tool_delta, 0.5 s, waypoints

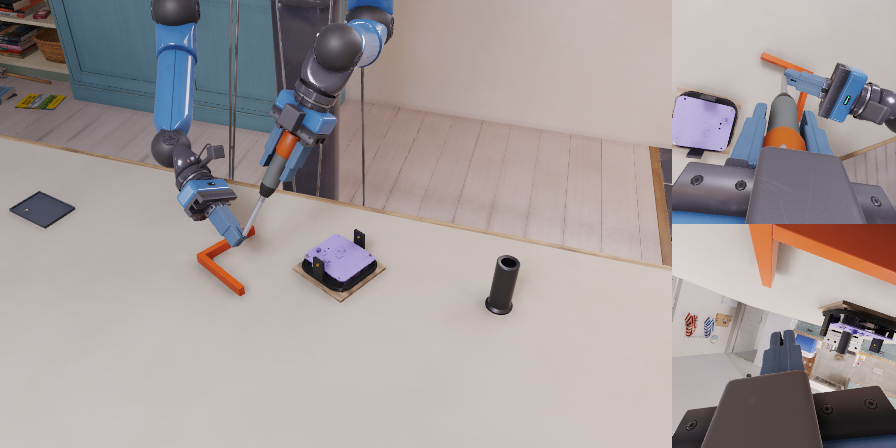R -180 726 871, 60 42 -68, 51 45 73, 1. L -98 589 895, -46 87 -20, -75 -26 60, 37. Base. Camera 807, 0 62 78, 100 0 0

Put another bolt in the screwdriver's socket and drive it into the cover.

R500501498500500500517 L500500497500500500490 B500500500
